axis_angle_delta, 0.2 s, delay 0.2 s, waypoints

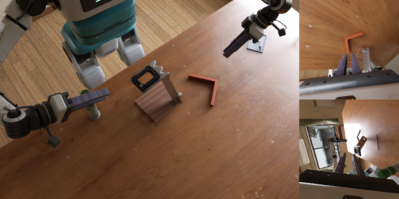R 447 -201 1076, 0 94 -33, -27 -32 -91, 25. L 476 337 929, -14 -53 -83, 62 -70 34, 17. Base. Camera 868 -302 1828, -38 25 -89, 55 83 0

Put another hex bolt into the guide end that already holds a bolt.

right position: 0.0 0.0 0.0; rotation: -0.41 0.84 0.36 0.1
left position: 0.1 3.7 -1.4; rotation: 0.43 0.41 0.80 15.5
base: 0.0 0.0 0.0
